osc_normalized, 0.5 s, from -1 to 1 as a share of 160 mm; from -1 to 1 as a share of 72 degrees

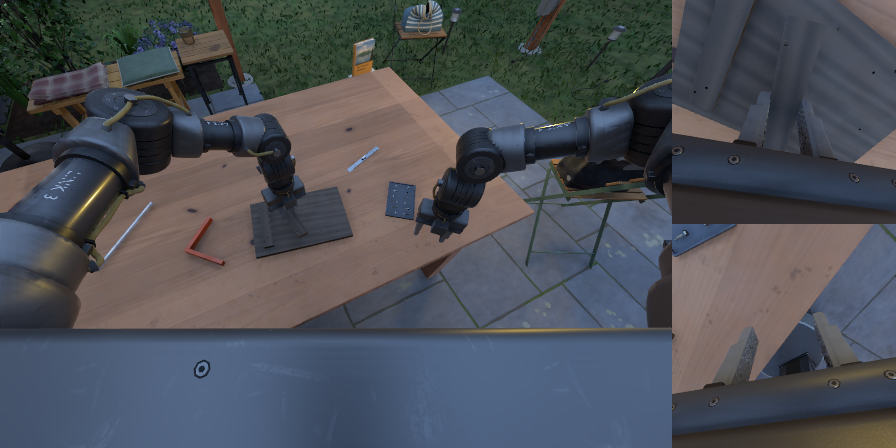R 450 -261 113, 0 -1 -100, -34 -94 1, 59. L 551 145 72, 0 1 -100, 52 -85 -1, 29. Base. Head 0 60. Camera 117 0 747, 50 0 -87, 0 -100 0

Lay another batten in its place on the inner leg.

[0.000, 0.000, 0.000, 0.000, 0.000, 0.000, -0.07, 0.250, -0.508, -0.102, -0.004, 0.000, -0.210, 0.69, 0.000, 0.000, 0.000, 0.000, 0.000]
